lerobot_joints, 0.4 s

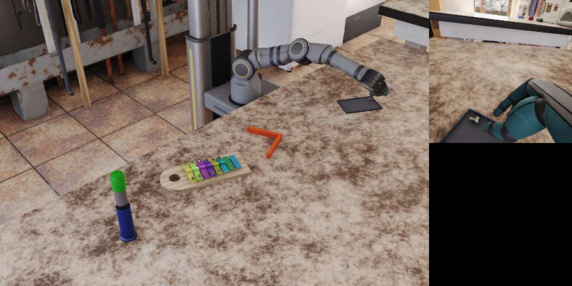R joints -24 60 -42 44 84 98 -52, 538 228 52, -54 27 -80, 45 89 -1, 5, tips 13 27 105, 13 51 105, 5 37 62. Torso joints 328. Base. Camera 1352 -1253 967, -63 52 -58, 65 76 -3
{"j1.pos": -24.2, "j2.pos": 60.3, "j3.pos": -41.6, "j4.pos": 44.0, "j5.pos": 83.7, "j6.pos": 98.2, "j7.pos": -52.5, "grip.pos": 6, "thumb_x.pos": 13.1, "thumb_y.pos": 26.7, "thumb_z.pos": 104.8, "index_x.pos": 13.4, "index_y.pos": 51.3, "index_z.pos": 105.5, "middle_x.pos": 5.4, "middle_y.pos": 36.9, "middle_z.pos": 62.1, "t1.pos": 328.5, "forward.pos": 0.0, "left.pos": 0.0, "turn_left.pos": 0.0}

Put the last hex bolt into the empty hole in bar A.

{"j1.pos": -22.4, "j2.pos": 62.9, "j3.pos": -40.2, "j4.pos": 38.6, "j5.pos": 84.4, "j6.pos": 99.4, "j7.pos": -50.5, "grip.pos": 6, "thumb_x.pos": 13.2, "thumb_y.pos": 26.5, "thumb_z.pos": 104.8, "index_x.pos": 13.4, "index_y.pos": 51.5, "index_z.pos": 105.5, "middle_x.pos": 5.4, "middle_y.pos": 36.8, "middle_z.pos": 61.4, "t1.pos": 328.5, "forward.pos": 0.0, "left.pos": 0.0, "turn_left.pos": 0.0}
